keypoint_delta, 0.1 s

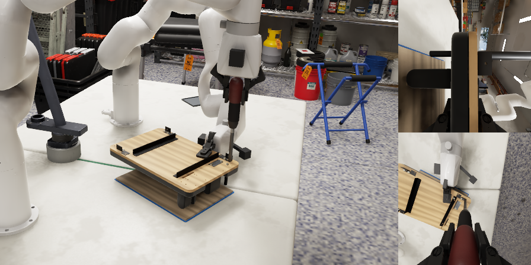R 108 322 980, -1 100 2, 97 1 -24, 34. L 42 526 1014, -39 2 -92, 0 -100 -2, 24. Camera 610, 2 40 91, 100 -5 0

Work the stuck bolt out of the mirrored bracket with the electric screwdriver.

R505500493527500493463500516 L495503499500533500501486500
